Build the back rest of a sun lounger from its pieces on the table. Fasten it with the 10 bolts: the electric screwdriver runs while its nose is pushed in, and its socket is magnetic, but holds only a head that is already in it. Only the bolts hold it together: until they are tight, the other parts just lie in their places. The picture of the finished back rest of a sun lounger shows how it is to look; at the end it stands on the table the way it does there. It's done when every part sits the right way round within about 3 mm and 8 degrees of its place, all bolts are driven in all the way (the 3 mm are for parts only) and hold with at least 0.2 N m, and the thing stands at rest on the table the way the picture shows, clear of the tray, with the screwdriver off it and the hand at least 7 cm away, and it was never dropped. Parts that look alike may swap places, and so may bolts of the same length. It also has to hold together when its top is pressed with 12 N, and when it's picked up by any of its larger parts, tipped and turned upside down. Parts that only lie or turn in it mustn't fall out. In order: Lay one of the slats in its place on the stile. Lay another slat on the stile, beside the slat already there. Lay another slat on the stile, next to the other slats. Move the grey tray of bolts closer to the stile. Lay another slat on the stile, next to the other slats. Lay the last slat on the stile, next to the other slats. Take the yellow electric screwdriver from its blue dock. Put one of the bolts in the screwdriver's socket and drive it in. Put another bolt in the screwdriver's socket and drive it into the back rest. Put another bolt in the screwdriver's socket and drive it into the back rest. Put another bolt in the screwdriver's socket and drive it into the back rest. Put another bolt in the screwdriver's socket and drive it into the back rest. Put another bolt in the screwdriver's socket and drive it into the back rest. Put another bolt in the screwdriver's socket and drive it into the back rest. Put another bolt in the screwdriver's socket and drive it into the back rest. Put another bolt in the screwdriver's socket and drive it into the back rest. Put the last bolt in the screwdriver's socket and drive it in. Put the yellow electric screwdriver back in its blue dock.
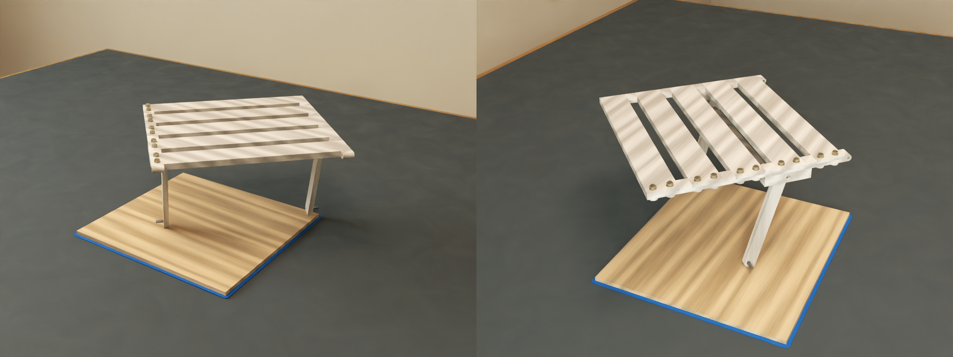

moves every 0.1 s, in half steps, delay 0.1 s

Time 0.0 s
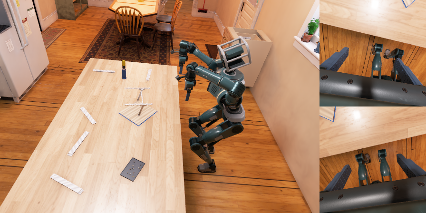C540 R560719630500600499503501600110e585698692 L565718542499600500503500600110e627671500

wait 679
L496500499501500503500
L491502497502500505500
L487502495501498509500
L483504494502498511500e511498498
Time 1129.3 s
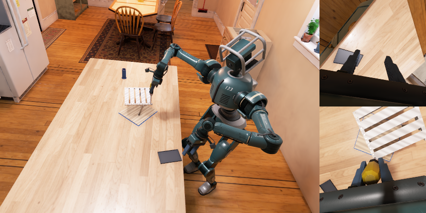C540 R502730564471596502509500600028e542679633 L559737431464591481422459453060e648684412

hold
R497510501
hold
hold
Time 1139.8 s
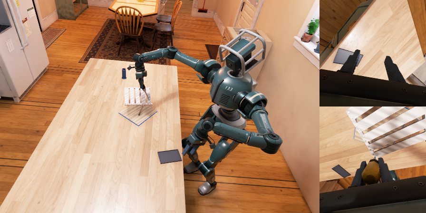C540 R486726571515598485514513598028e537680625 L559737431464591481422459453060e648684412

R488420532512520507500
R483418547514524507500
R479430565514526507500
R477446581514526507500
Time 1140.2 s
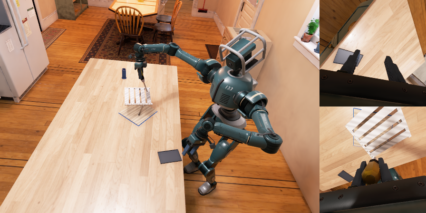C540 R482708582507600494532503595028e539672625 L559737431464591481422459453060e648683412

R476468591514526509500
R477486598515528512500
R479504601515528512500e521502531
R479518601513526511500
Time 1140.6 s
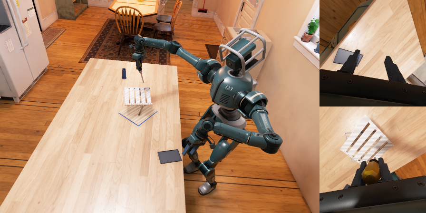C540 R478704600500600502548498588028e541671628 L559737431464591481422459453060e648683412

R480532597513526511500
R481544589512526513500
R483558581510526512500
R484568573510526514500
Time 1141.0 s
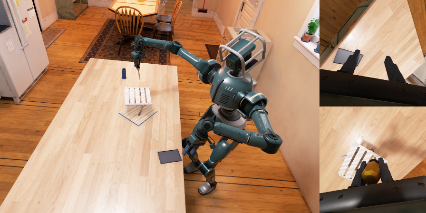C540 R472714623492599513567496574028e546677637 L559737431464591481422459453060e648684412

R486574563510524514500
R489578547510524514500
R494570530508520513500
R496550516505514510500
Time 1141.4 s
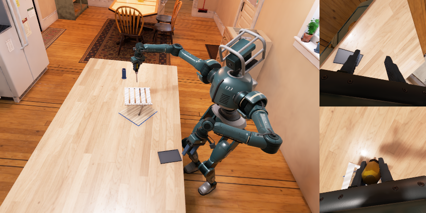C540 R470731634485596522579499561028e549683643 L559737431464591481422459453060e648684412

R498528506502508505500
R499510502
hold
hold
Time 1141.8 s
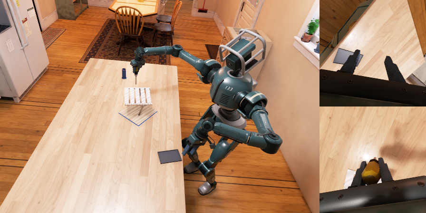C540 R469735635483596524582500558028e550684643 L559737431464591481422459453060e648684412

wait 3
B498498502
B494494504
B491491506
B488488508
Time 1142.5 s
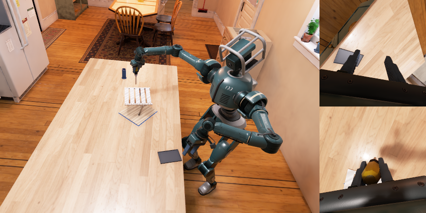C540 R469735635483596524581500559028e550684645 L560737432464591481422459452060e650684415

B486485511
B483482513
B480479515
B477477516
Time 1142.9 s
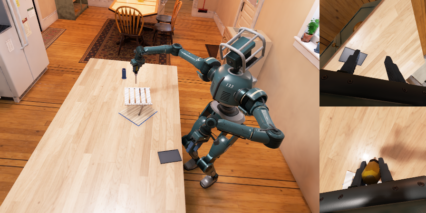C540 R469735638482596523579500561028e549684652 L567737439465591479424459449060e658684425

B474474519
B472471520
B471469521
B469467523
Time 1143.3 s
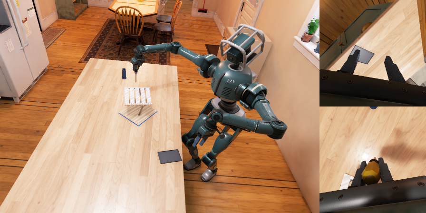C540 R468735643481596522576500565028e547684660 L576737449465591478427459446060e667684438

B467466525
B466464526
B465463526
B464462527
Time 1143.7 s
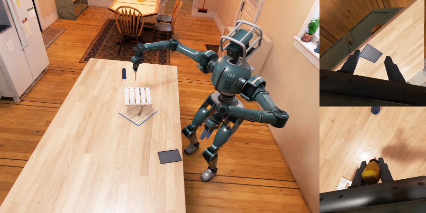C540 R467734651479596520570500571028e544684676 L591737466467591475432459440060e683684466

B462460528
B462460528
B462461528
B463461528
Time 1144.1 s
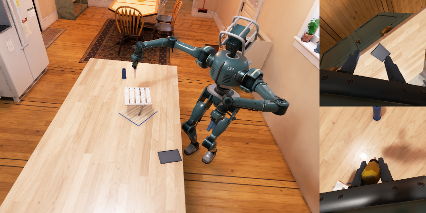C540 R465735658478596519564500576028e540684687 L602737483469591472436459435060e693684487

B463461527
B463461527
B463461527
B465463526
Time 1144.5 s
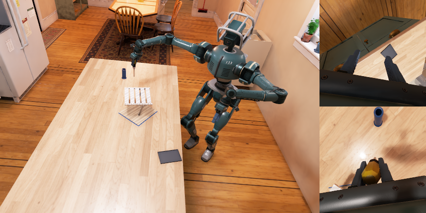C540 R462735665476596517558500582028e534684701 L613737503472591470442459430060e704684515

B466464526
B468466524
B469467523
B471470521
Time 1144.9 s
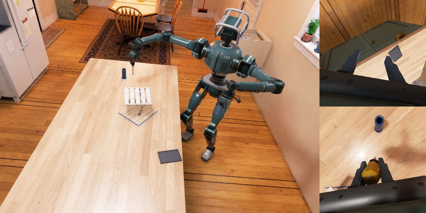C540 R458735673475596515550500586028e526684715 L623737524475591468448459425060e713684546

B473472520
B475475518
B478477517
B481480515
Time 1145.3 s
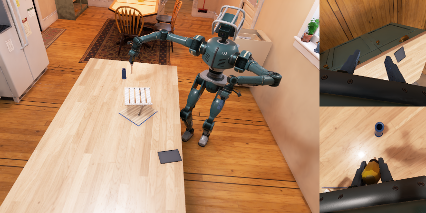C540 R455735677474596513546500589028e522684722 L628737537476591466452459422060e716684561

B483483512
B486486510
B489489508
B492492506
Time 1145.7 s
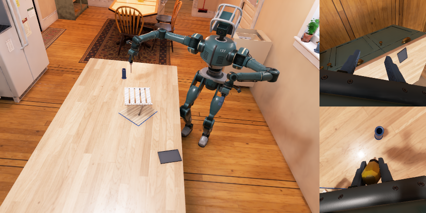C540 R453735681474596512542500591028e518684728 L632737548478591465456459420060e718684577

B495495503
hold
hold
hold
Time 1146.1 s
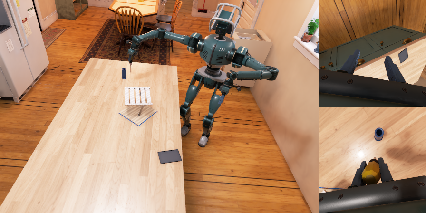C540 R453735681474596512541500591028e517684729 L632737550478591465456459420060e719684579

hold
hold
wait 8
R497496503
R489492513
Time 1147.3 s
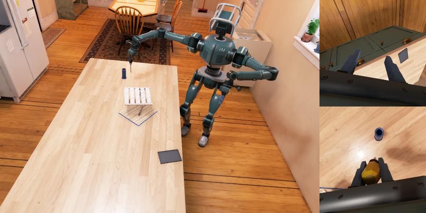C540 R453735681474596512541500591028e517684729 L632737550478591465456459420060e719684579

R479488524
R464484542
R451482554
R445484557
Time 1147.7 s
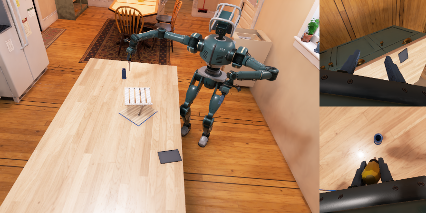C540 R446732688474596512541500591028e517684729 L632737550478591465456459420060e719684579

R448494556
R456506546
R470516532
R483518517
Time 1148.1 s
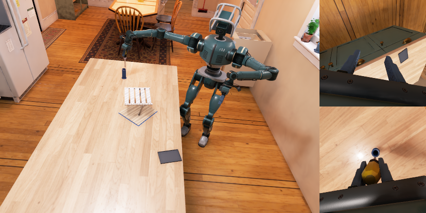C540 R436732698474596512541500591028e517684726 L632737550478591465456459420060e719684579

R494512506
hold
hold
hold
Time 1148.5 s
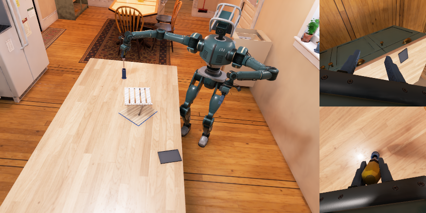C540 R434735701474596512541500591028e516685725 L632737550478591465456459420060e719684579

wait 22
R500502500
R500510500
R500522500
R500540500497500501500
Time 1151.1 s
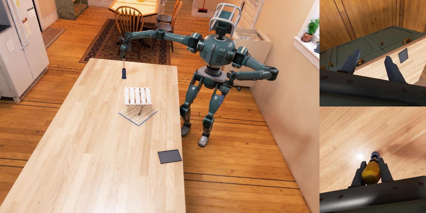C540 R434737701474596512541500591028e516686725 L632737550478591465456459420060e719684579

R500556500
R499564502
R502564501
R502558501
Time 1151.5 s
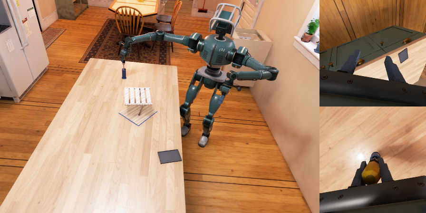C540 R434751701473596511541501591028e516690726 L632737550478591465456459420060e719684579

R502550501
R500540500
R500530500
R501518498
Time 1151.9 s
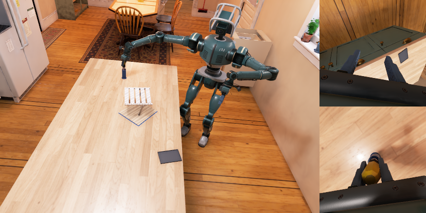C540 R434761701473596511541501591028e516693724 L632737550478591465456459420060e719684579

R501510498
R500506500
R500504500
hold
